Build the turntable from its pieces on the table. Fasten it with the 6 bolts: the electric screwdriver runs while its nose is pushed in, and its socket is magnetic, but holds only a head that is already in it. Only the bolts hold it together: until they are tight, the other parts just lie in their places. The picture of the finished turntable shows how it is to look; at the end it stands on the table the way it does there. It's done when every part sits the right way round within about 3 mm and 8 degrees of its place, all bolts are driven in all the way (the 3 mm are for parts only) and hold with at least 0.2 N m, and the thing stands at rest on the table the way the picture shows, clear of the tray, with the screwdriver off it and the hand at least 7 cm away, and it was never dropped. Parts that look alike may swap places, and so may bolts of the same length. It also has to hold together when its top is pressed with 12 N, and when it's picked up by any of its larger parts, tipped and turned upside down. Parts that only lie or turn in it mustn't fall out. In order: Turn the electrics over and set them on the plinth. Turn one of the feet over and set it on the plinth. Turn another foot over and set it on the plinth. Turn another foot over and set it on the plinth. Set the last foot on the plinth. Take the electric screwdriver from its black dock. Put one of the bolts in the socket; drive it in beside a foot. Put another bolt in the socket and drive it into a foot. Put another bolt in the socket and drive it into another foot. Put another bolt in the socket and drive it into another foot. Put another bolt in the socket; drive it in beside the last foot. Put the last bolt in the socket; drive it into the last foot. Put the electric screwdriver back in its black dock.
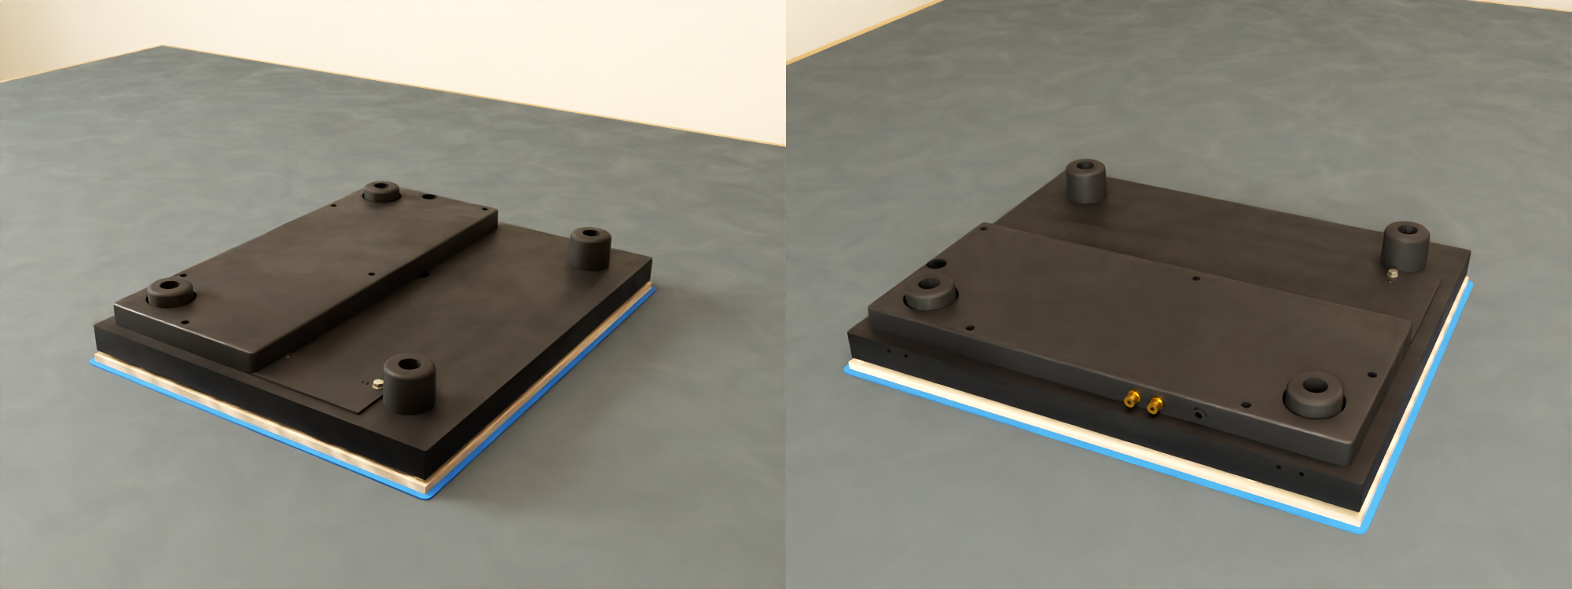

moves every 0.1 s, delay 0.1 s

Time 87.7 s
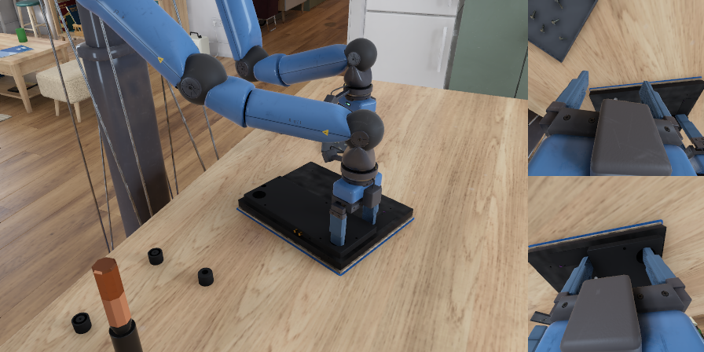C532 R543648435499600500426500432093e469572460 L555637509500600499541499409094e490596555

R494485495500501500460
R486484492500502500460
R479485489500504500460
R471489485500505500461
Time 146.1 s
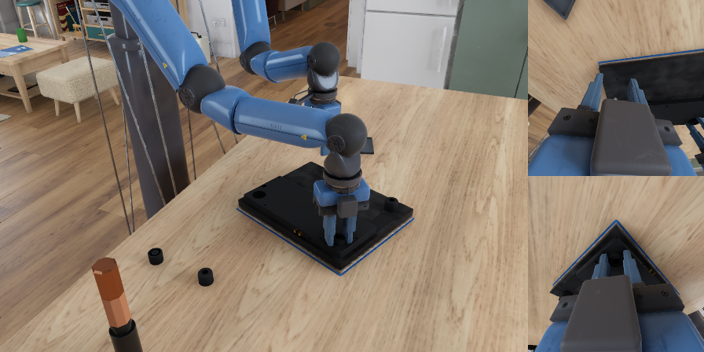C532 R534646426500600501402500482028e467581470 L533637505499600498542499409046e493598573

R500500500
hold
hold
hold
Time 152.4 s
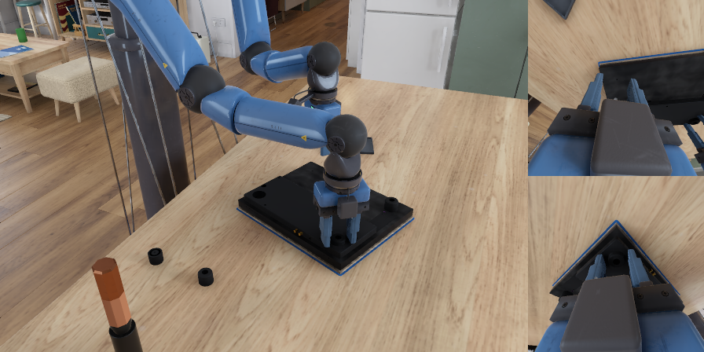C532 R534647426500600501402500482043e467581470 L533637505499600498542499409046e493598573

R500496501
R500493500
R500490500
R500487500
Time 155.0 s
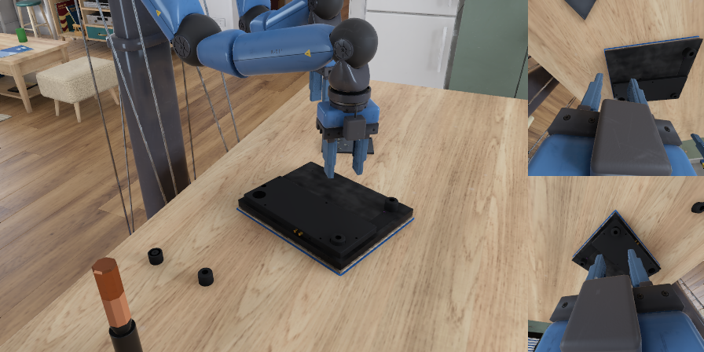C532 R534605426499600501402499482043e468556469 L533605505499600498541499409046e494573571

R498487501e495462503 L500487500e496459506
R499493501e496471503 L500493500e496468506
Re497480502 Le497478505
hold
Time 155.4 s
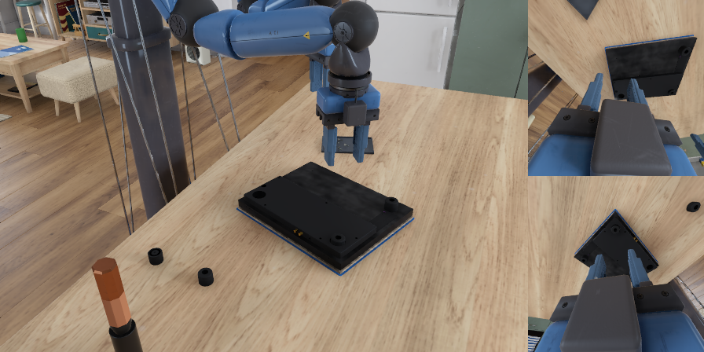C532 R534600426499600501402500482043e468547470 L533600505499600499542499409046e493563572

hold
hold
R500499499
hold
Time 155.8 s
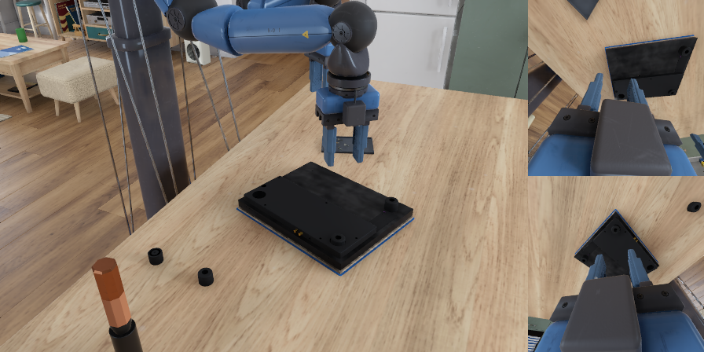C532 R534601426500600501402500482043e467544470 L533600505499600498542499409046e493560573

hold
hold
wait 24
R499500500500500500507
R496502500500501500500
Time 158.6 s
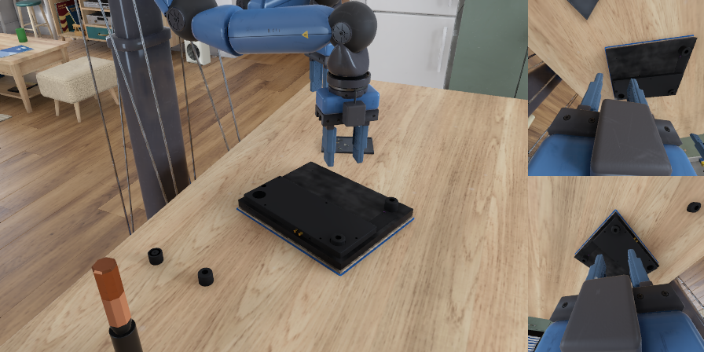C532 R534601426500600501402500482043e467544470 L533600505499600498542499409046e493560573

R492505499
R486510497500502500500
R479516495500504500500
R471520494500506500500
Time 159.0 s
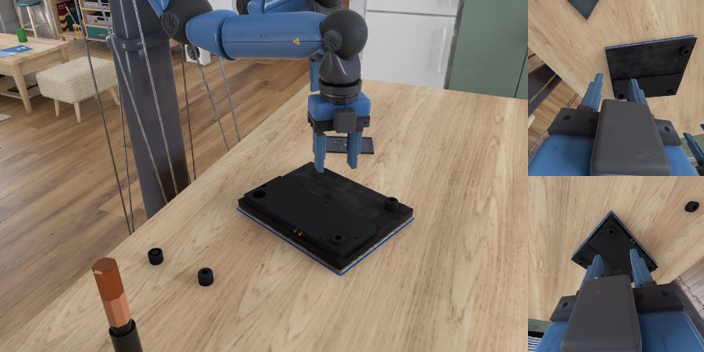C532 R529604425500600501401500485050e464546471 L533600505499600498542499409046e493560573

R464522493500507500500
R459523493500507500500
R456524494500508500500
R456524495500509500500
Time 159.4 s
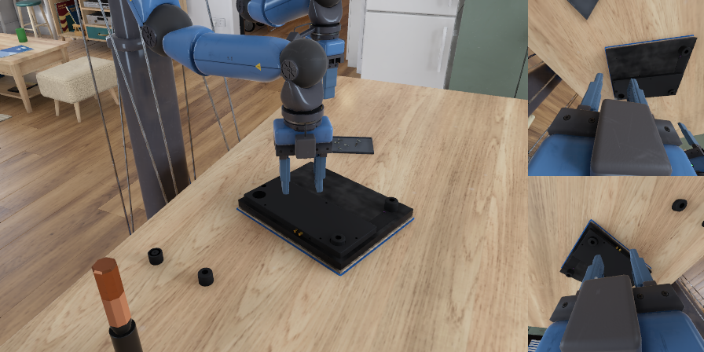C532 R513614423500600501400500496050e454552473 L533600505499600498542499409046e493560573

R456524497500509500500
R455522498499509500500 L500500500
R455520499499509501500
R455519500500510501500
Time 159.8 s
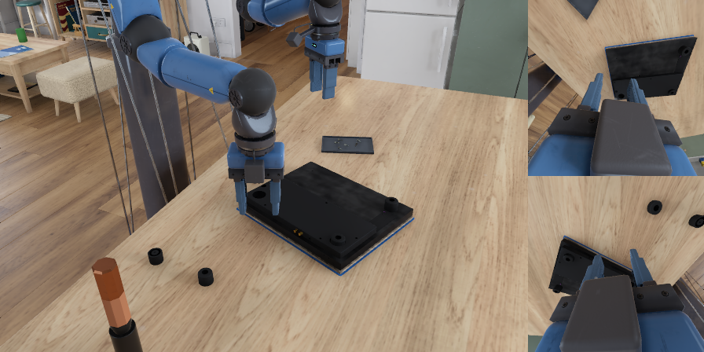C532 R493624421500600501400500510050e441558479 L533600505499600498542499409046e493560573

R455518501500511500500
R457518502500512500500
R458519503500512500500
R457519504499512500500
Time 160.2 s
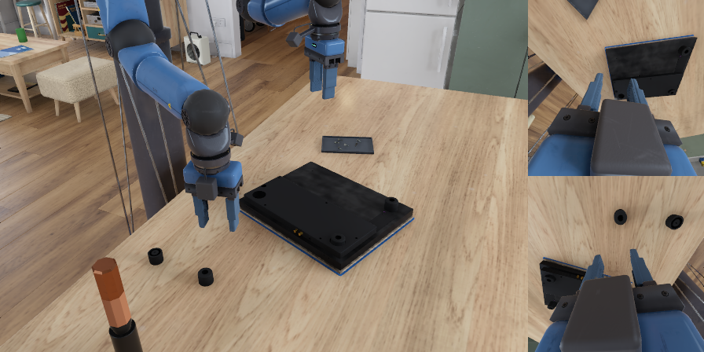C532 R474633422501600501404500527050e431561487 L533600505499600498542499409046e493560573

R455518506500513501500
R455516506500513501500
R458516505499513501500
R463515505500512501500
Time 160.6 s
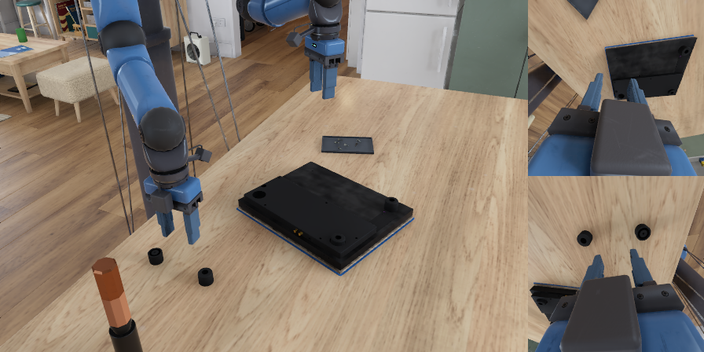C532 R454640425501600501411500545050e424562495 L533600505499600498542499409046e493560573

R469512504500510500500
R478508503499507500500
R486505503500504501500
R493503502500502501500
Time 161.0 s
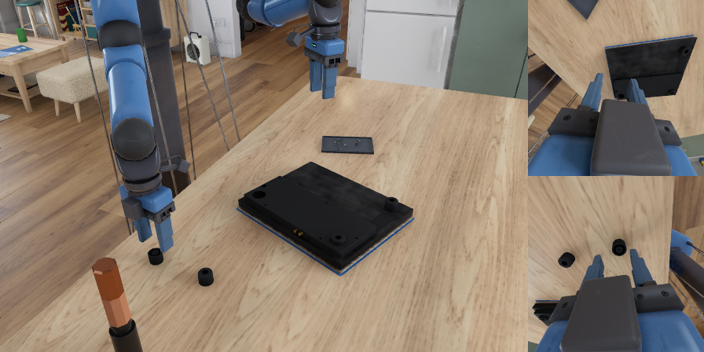C532 R442645427501600500418500557050e422562500 L533600505499600498542499409046e493560573

R498501501
hold
hold
hold
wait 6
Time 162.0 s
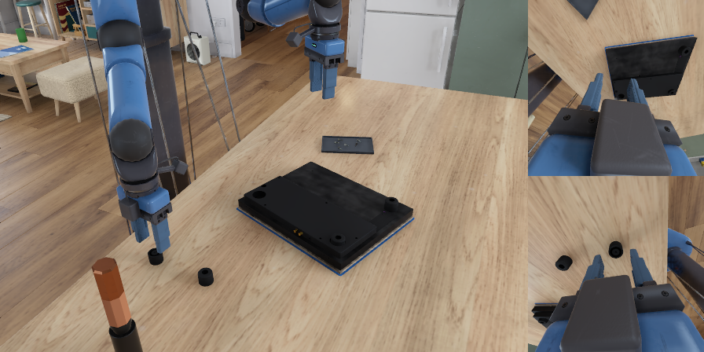C532 R441646427500600500418500557050e421562500 L533600505499600498542499409046e493560573

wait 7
R499501500
R499504500
R500508499
R500511500
R500512500
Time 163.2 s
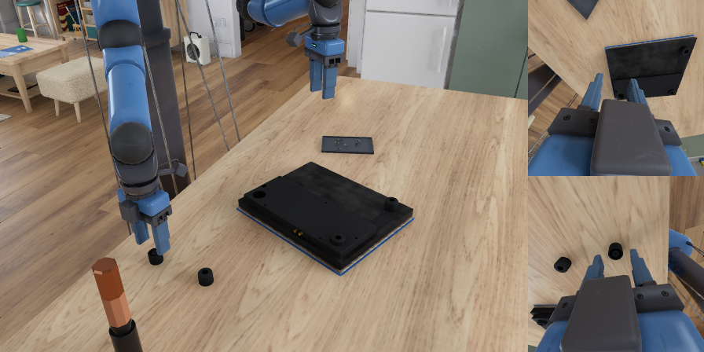C532 R441648427500600501418500557050e422562499 L533600505499600498542499409046e493560573

R500512500
R500509500
R500505500500500500460
R500502500500500500460
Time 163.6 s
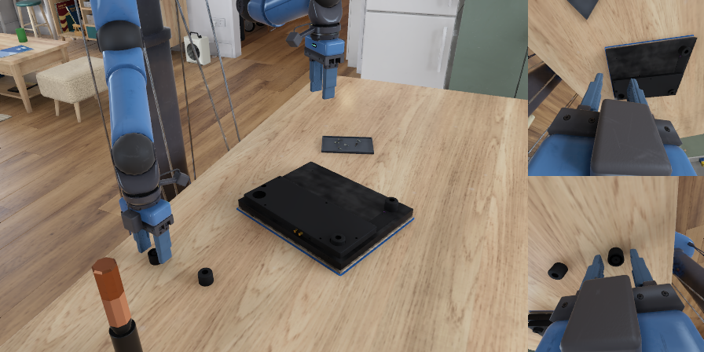C532 R441653427500600501418500557050e422562497 L533600505499600498542499409046e493560573

R500501501500500500460
R500501501
hold
R500500500500500500462
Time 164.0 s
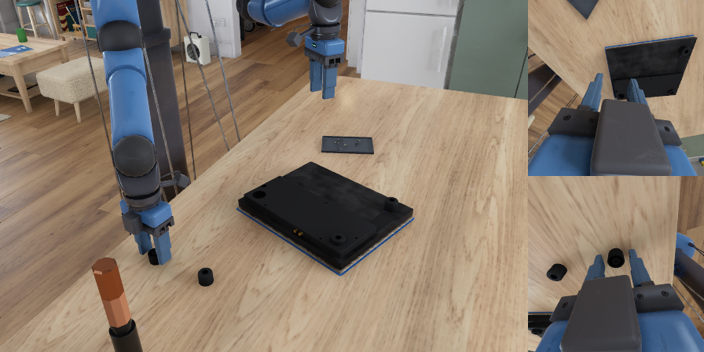C532 R441654427500600501418500557038e422562497 L533600505499600498542499409046e493560573

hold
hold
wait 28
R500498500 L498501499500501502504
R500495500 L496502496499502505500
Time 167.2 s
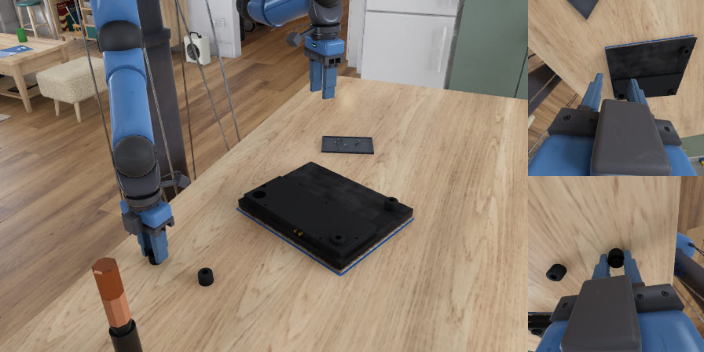C532 R441654427500600501418500557028e422562497 L533600505499600498542499409046e493560573

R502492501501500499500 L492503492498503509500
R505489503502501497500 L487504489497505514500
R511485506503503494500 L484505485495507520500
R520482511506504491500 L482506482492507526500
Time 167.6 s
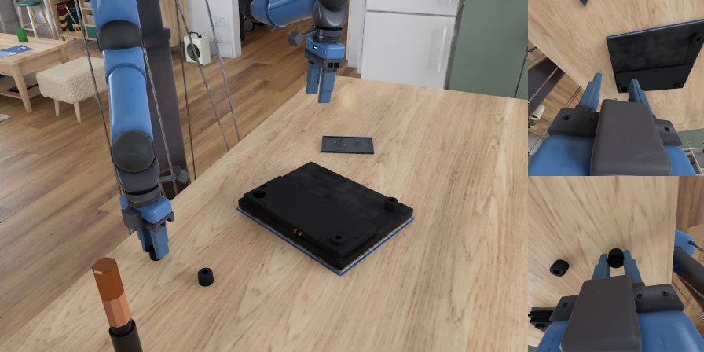C532 R442650427502600502419501558028e422562498 L529601502485599496537502407050e495560570

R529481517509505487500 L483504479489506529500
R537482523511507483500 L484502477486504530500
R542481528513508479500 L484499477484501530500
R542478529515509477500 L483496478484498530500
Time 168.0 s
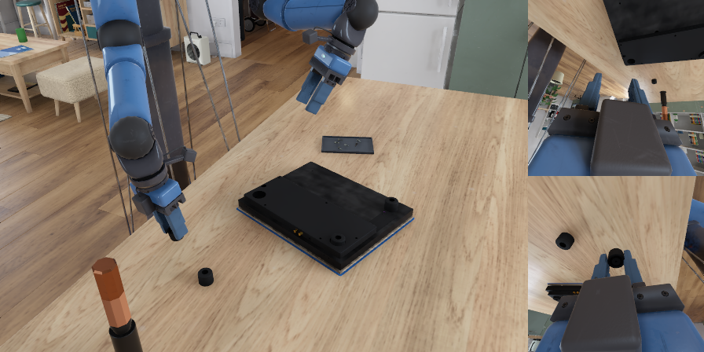C532 R454642434521597512425508565029e421562501 L521603493445583486527501404050e503557564

R541475529516509477500 L482494478484495531500
R540475529517508476500 L481492478485493531500
R539473529518507476500 L481491480487491529500
R537470529519507476500 L481492482489491527500
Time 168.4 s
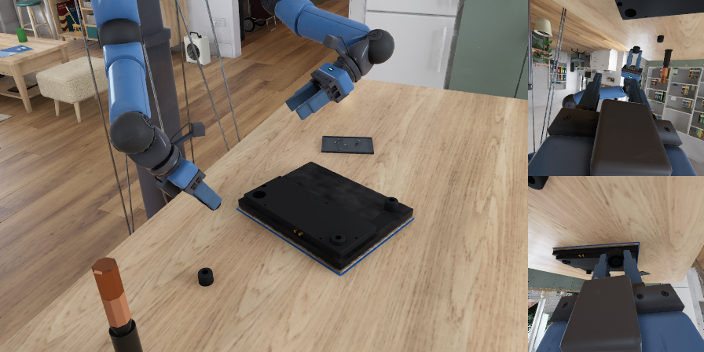C532 R472632447555579528438516577028e420562504 L514600484417544466535494406050e510554560

R533466530520505477500 L483493485492492524500
R529463530520504477500 L486495489495493519500
R527460528520503478500 L489497493497495513500
R524458526520501479500 L493498496498497508500
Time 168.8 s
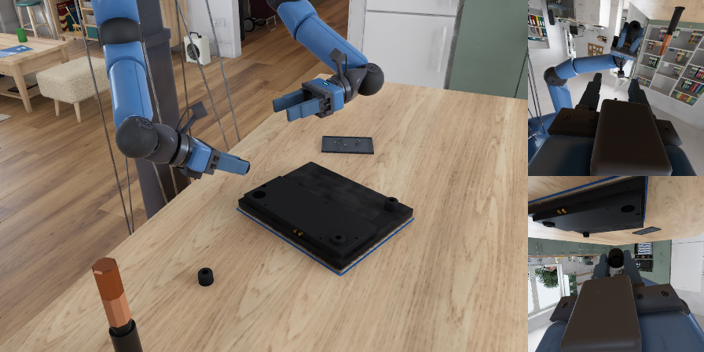C532 R487618460579546540450512586028e419562507 L507598477412508452548498412050e512551556

R519461523518499481500 L496498498499499504500
R513468518515498484500
R509476513512498488500
R507483509508499492500 L500501501500500500500
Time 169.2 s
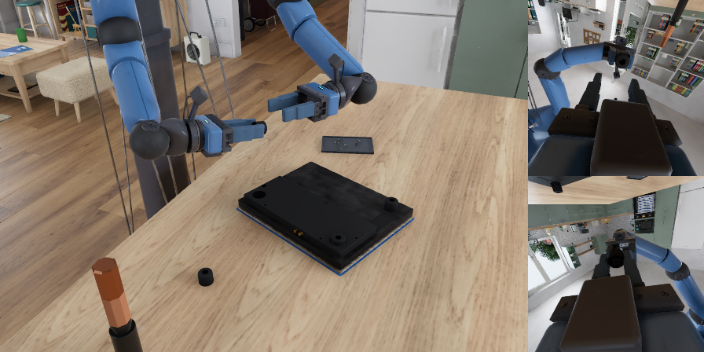C532 R496602469587511548451503587028e418562509 L505597476413500450550500413050e513550554

R505489505505499495500
hold
R500499501
hold
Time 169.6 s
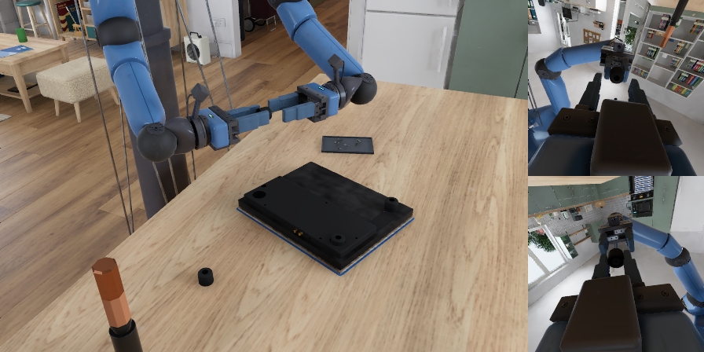C532 R498596472587500550450500587028e418562508 L505597476413500450550500413050e513550554

R500500500
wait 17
L498499498
L495499496
L491499494
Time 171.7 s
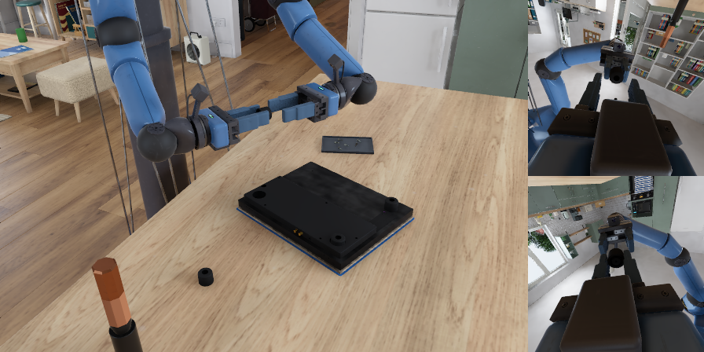C532 R498597472587500550450500587028e418562508 L505597476413500450550500413050e512550554

L488499493
L490499494
L495499496500500500460
L498500498500500500460
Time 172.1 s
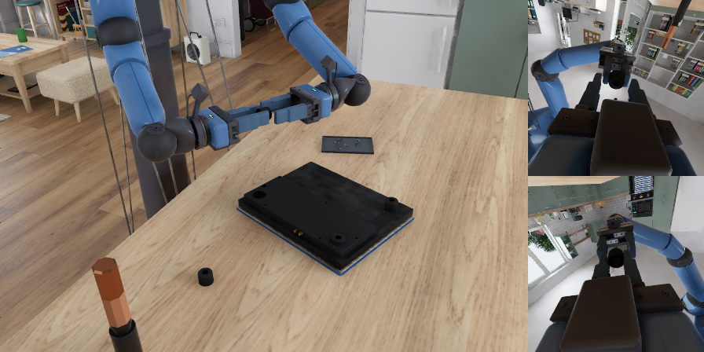C532 R498597472587500550450500587028e418562508 L500597473413500450550500413050e510551554

L498500499500500500460
hold
hold
L500499500500500500465
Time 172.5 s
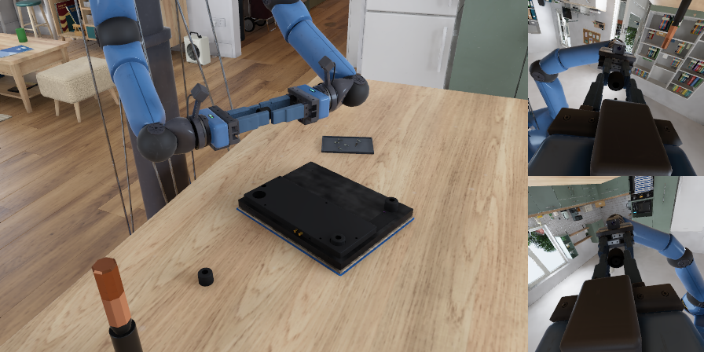C532 R498597472587500550450500587028e418562508 L499597473413500450550500413035e510551554

hold
hold
L500500500
hold
hold
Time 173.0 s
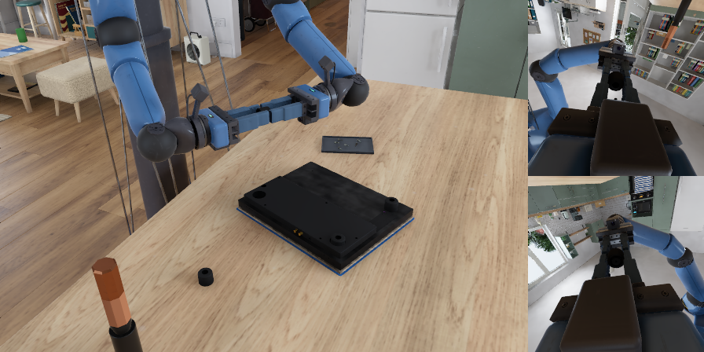C532 R498597472587500550450500587028e418562508 L499597472413500450550500413028e510551554

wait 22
R500500500500500500518
hold
hold
hold
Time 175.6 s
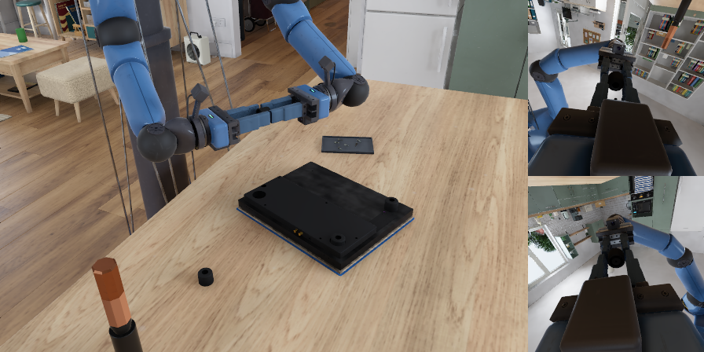C532 R498597472587500550450500587042e418562508 L499597472413500450550500413028e510551554

hold
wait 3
R498500500
R496500499
R494501496
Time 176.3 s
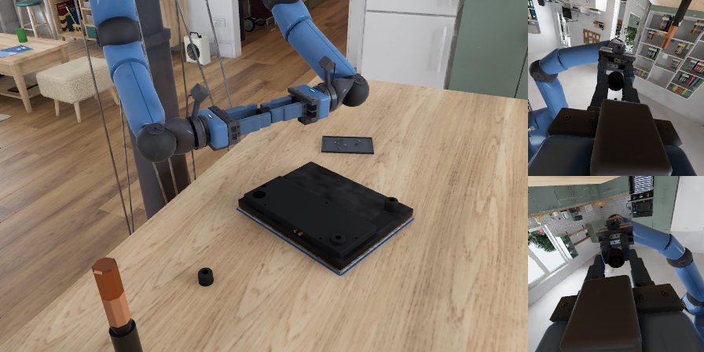C532 R498597472587500550450500587046e418562508 L499597472413500450550500413028e510551554

R491502493499500501500
R489507489497500503500 L501502501500500499500
R490513484495499507500 L503505504501501497500
R492521480492498511504 L505510507502502493500
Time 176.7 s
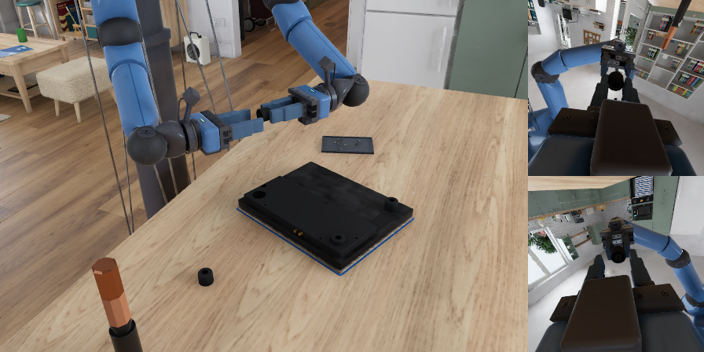C532 R494599468587504550450501587046e419562507 L500598473413501450550500413028e510551554

R494529477489498515500 L506518509504503488500
R495537474486497519500 L508526512506505482500
R495541470483495523500 L511532516507507477500
R492542466480494525500 L513537519509509473500
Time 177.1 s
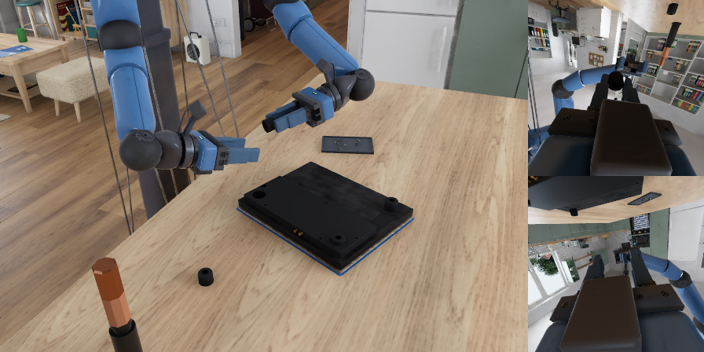C532 R491613457580534550446503584050e422562500 L503607477413523457544496410028e510552556

R488541463479493525500 L515539520510510469500
R485538461479492525500 L518538522509510468500
R482534459478491525500 L521535523509510468500
R480530457477490525500 L524530523508511468500
